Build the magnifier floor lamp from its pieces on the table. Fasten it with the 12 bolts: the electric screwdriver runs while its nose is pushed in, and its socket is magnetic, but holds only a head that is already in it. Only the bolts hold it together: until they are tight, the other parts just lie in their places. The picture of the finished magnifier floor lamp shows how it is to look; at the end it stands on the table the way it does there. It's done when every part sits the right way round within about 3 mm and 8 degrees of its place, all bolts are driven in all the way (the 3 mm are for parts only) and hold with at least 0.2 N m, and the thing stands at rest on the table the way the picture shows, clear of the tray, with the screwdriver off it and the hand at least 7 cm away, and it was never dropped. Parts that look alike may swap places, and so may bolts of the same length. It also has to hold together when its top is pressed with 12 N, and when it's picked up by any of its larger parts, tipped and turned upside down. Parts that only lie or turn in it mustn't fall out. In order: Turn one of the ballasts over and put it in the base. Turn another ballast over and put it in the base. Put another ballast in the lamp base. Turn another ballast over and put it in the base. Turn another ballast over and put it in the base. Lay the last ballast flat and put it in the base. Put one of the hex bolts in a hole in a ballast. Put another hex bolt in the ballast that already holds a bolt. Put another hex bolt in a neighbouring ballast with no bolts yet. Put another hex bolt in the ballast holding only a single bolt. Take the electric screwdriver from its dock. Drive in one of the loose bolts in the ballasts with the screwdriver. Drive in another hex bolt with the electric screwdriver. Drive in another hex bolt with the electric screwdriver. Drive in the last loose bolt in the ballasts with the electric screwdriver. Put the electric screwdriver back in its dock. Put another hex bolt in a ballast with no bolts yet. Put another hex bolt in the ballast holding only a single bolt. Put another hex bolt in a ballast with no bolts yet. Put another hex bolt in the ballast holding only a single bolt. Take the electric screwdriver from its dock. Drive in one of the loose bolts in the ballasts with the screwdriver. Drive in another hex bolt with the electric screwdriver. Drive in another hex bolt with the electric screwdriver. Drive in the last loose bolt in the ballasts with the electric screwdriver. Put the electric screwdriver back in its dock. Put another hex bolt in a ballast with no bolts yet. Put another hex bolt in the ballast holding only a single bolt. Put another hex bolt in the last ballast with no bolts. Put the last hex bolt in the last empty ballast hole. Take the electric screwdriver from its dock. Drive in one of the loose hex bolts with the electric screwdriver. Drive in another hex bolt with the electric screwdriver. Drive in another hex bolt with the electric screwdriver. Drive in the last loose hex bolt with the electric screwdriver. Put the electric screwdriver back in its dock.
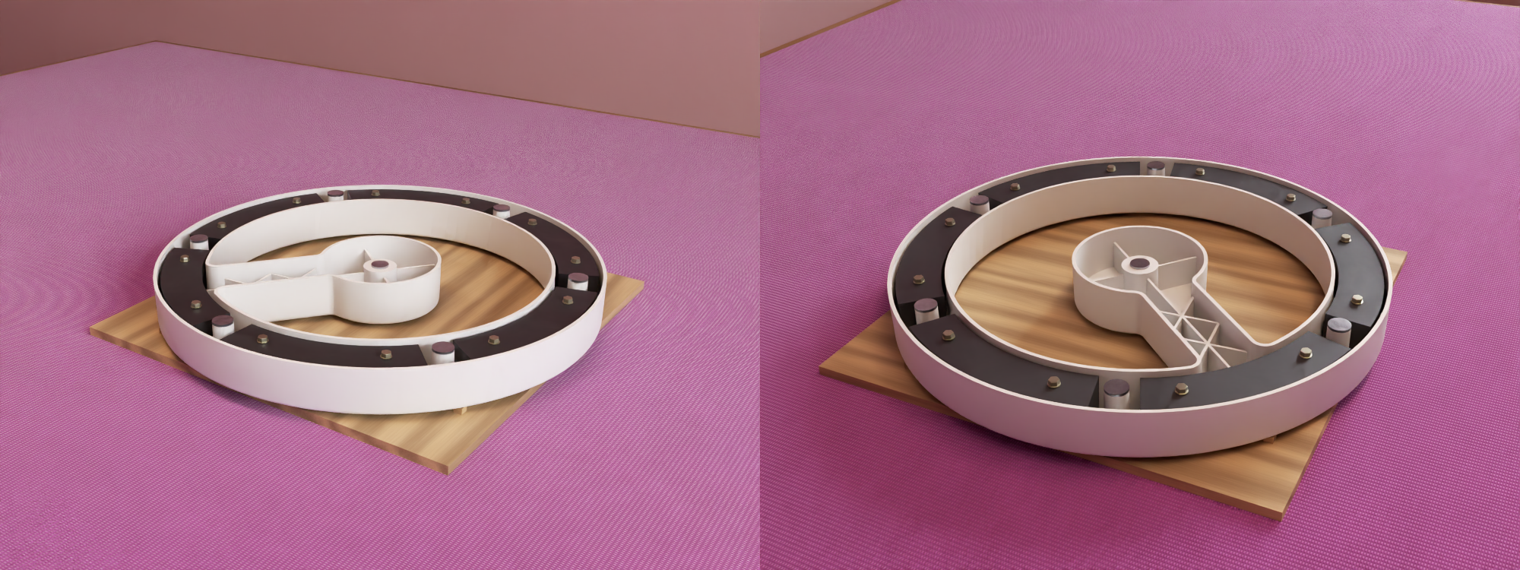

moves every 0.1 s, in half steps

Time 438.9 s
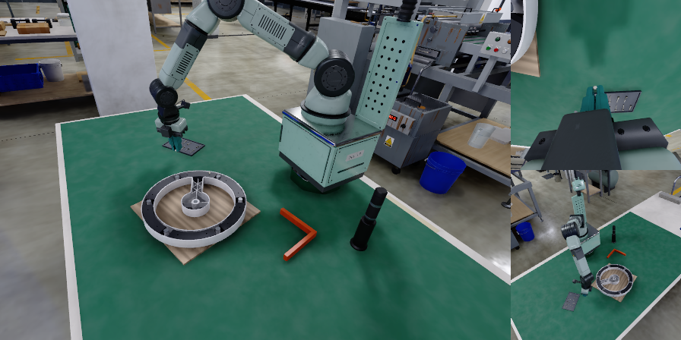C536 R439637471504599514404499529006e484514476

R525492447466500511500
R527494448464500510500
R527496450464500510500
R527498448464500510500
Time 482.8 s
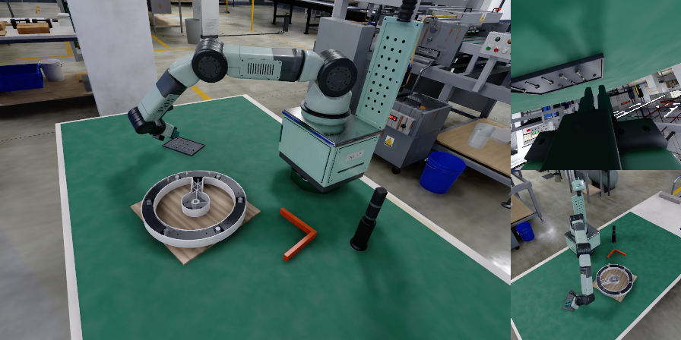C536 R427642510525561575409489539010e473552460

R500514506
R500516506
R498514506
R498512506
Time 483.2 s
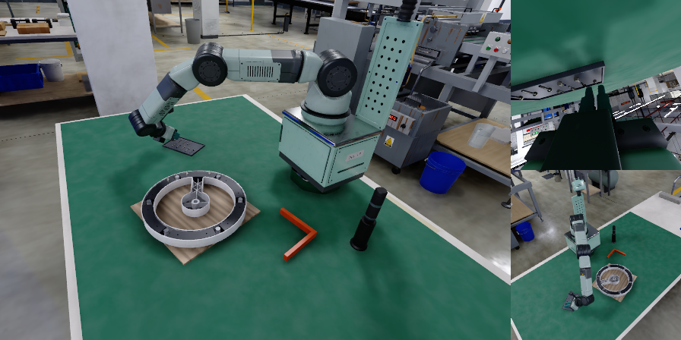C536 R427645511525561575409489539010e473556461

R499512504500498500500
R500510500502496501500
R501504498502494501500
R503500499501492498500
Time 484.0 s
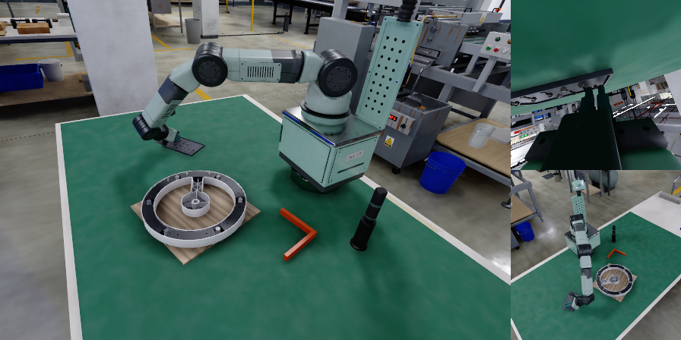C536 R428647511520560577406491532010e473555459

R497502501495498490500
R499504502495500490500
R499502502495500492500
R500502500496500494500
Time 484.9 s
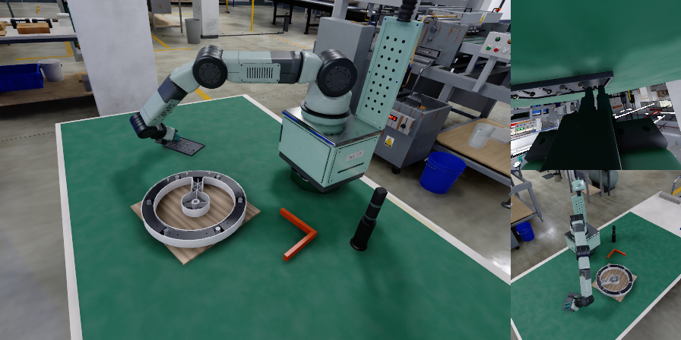C536 R427648512525562575405500532007e473557462

hold
hold
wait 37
R500496500
R499490496
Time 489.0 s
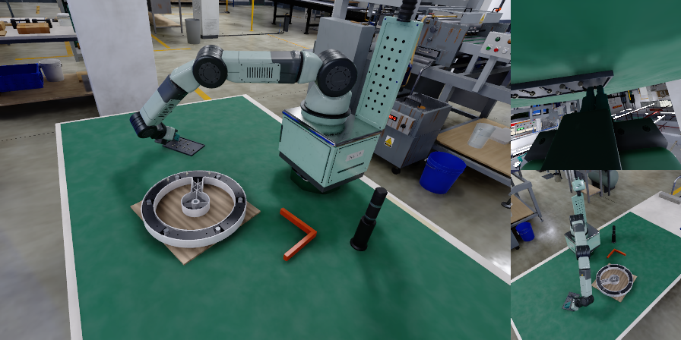C536 R427647512524562575405500531006e473557462

R501482485495500502500
R501478473489500502500
R500474458481500506500
R504474442474500508500
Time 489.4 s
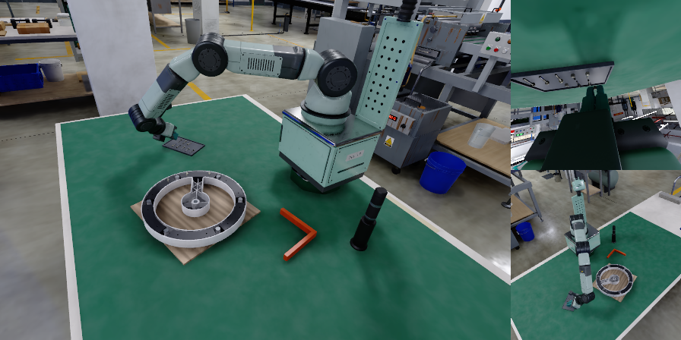C536 R427643505522570568405499531006e474548461

R504474429469500510500
R507478422467502509500
R507484417464502510500
R507486417464500510500
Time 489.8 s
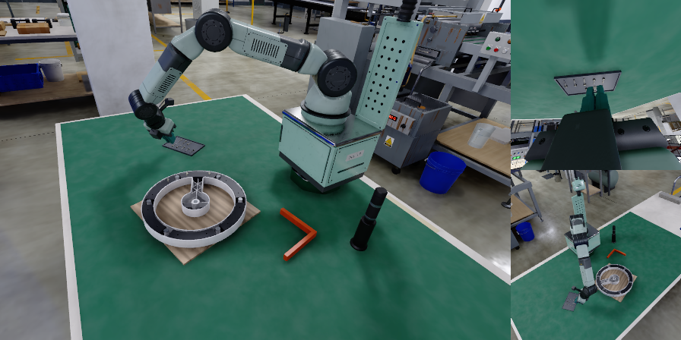C536 R429638488516586549405500531006e476532462

R506486419466500511500e517446523
R504486418466500511500
R504488418464500510500
R505490417464500510500
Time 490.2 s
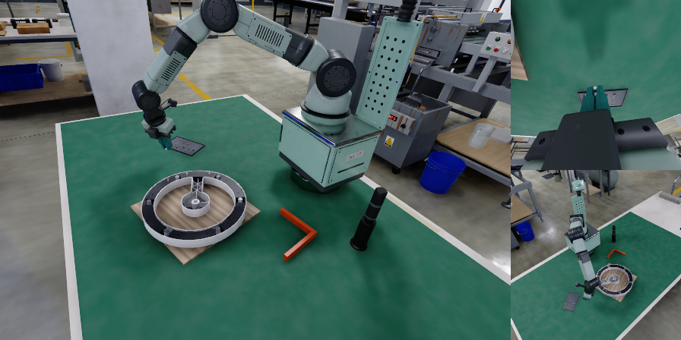C536 R430636470508596526405500531006e480522466

R505490415464502510500
R505492415464500510500
R504494418464500510500
R504496418466500511500
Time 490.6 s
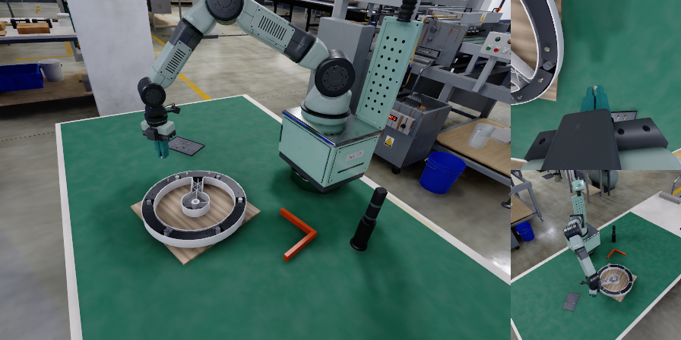C536 R430634452500600500405500532006e483517471

R505498417464500510500
R504500418464500510500
R505502417464500510500
R505502417464500510500
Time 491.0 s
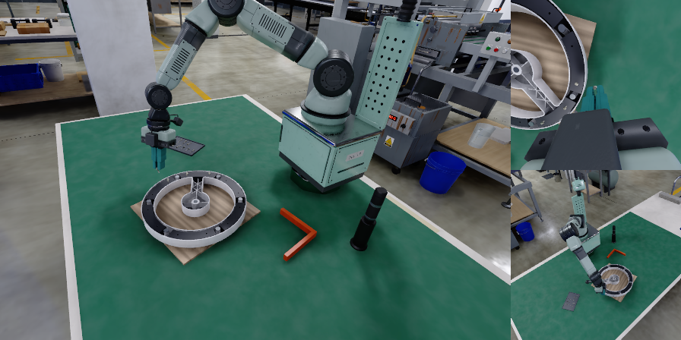C536 R431634434493597475405501531006e483517477

R503504420466500511500
R505506421466500511500
R506506432471500509500
R505506446476500506500
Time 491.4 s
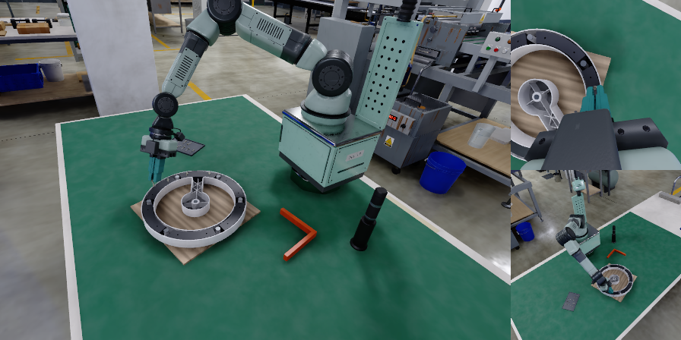C536 R432635419486588455405501531006e482523484

R501504462483500507500
R500502477488500504500
hold
R501500498
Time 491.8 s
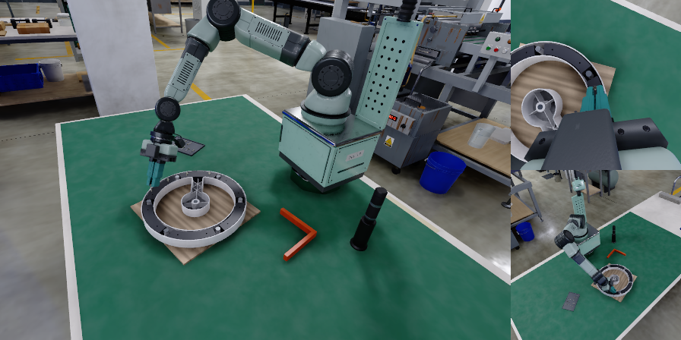C536 R432635415484584448405501531006e481528487

hold
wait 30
R501502498
R501506498
R503508499
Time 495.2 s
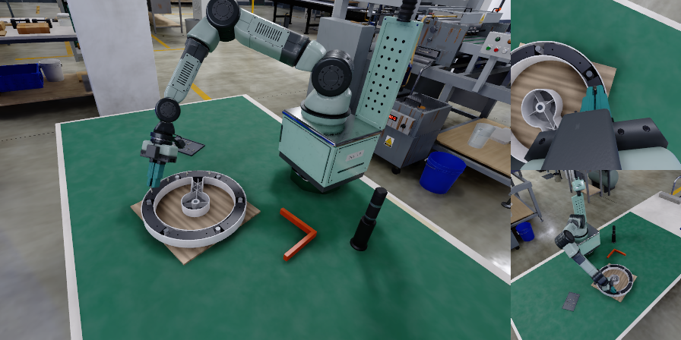C536 R433636414484584448405501531006e481528487

R503508499
R501508498
R498508499
R498508499
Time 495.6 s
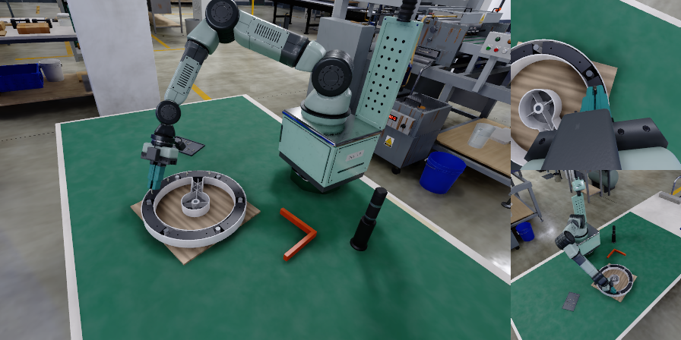C536 R433638414484584448405501531006e480530486

R500506500
R500504500
R500500500
hold
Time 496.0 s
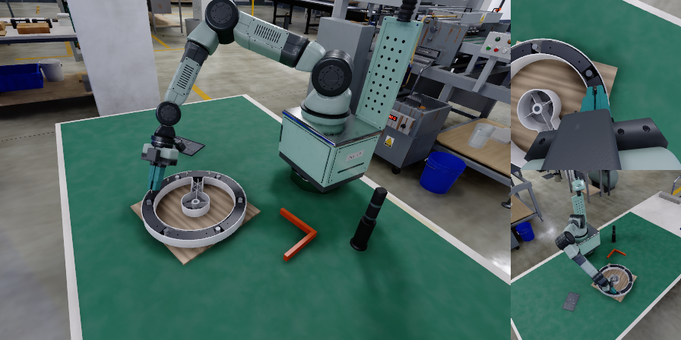C536 R433638414484584448405501531006e480530486

hold
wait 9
R499502502
hold
R497502501
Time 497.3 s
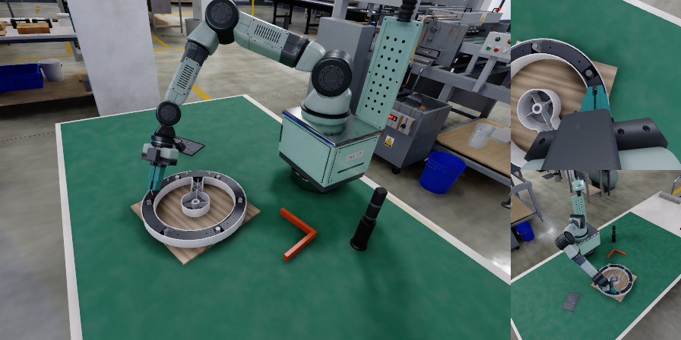C536 R433639414484584448405501531006e480530486

R497502501
R498502499
R501502498
R503504499
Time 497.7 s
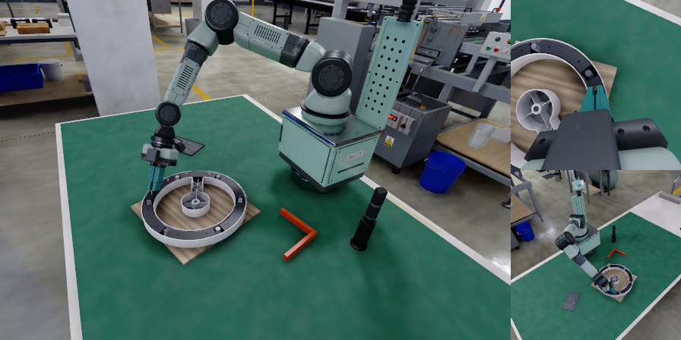C536 R433639414484584448405501531006e480531486

R502502501
R501502503
R500502500
R500504500
